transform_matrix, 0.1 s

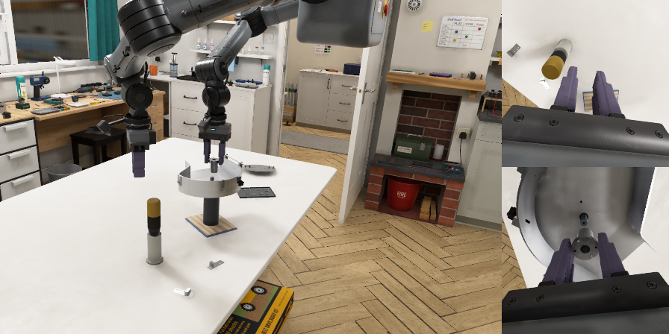R 361 8 226, 0 0 -100, 97 24 0, 36. L 450 277 252, 1 0 -100, 70 -71 0, 24. Base. Camera -234 1131 652, 36 -87 -33, -91 -40 6
right matrix: -0.244 0.970 0.002 0.361 0.970 0.244 -0.002 0.008 -0.003 0.001 -1.000 0.226; gripper: 0.036
left matrix: 0.712 0.702 0.007 0.450 0.702 -0.713 0.005 0.277 0.008 0.001 -1.000 0.252; gripper: 0.024
base: 0.000 0.000 0.000

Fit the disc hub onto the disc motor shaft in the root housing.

right matrix: -0.244 0.970 0.008 0.360 0.970 0.244 0.001 0.008 -0.001 0.008 -1.000 0.226; gripper: 0.028
left matrix: 0.712 0.702 0.007 0.450 0.702 -0.712 0.005 0.277 0.008 0.001 -1.000 0.252
